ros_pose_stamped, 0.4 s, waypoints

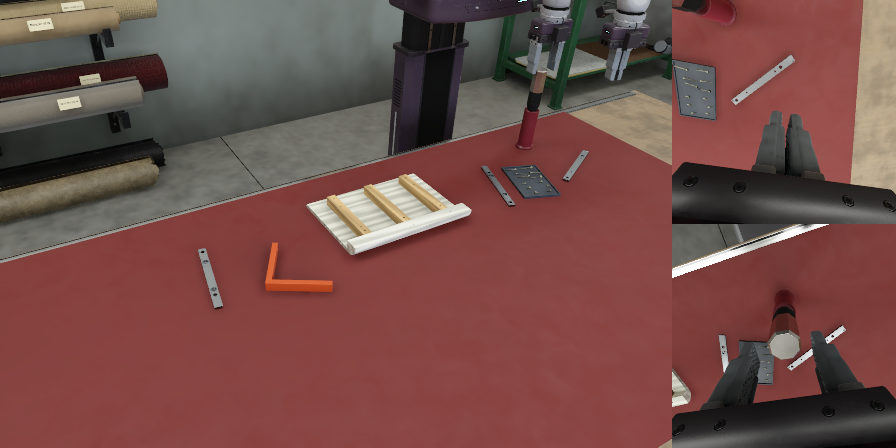R 360 -30 996, 0 0 -100, 10 100 0, 56. L 500 70 1006, 2 1 -100, 33 94 1, 7. Base. Camera 1401 -1225 1543, -71 40 -58, 48 88 1
right_pose: {position: {x: 0.3600, y: -0.0301, z: 0.9961}, orientation: {x: -0.049, y: -0.999, z: 0.000, w: 0.002}}
right_gripper: {position: 0.0560}
left_pose: {position: {x: 0.5003, y: 0.0701, z: 1.0062}, orientation: {x: 0.170, y: 0.985, z: 0.005, w: 0.010}}
left_gripper: {position: 0.0075}
base: {forward: 0.0000, left: 0.0000, turn_left: 0.000}

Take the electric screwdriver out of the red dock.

right_pose: {position: {x: 0.3576, y: -0.0306, z: 0.9206}, orientation: {x: -0.052, y: -0.999, z: -0.003, w: 0.000}}
left_pose: {position: {x: 0.4999, y: 0.0699, z: 1.0063}, orientation: {x: 0.170, y: 0.985, z: 0.005, w: 0.010}}
left_gripper: {position: 0.0088}
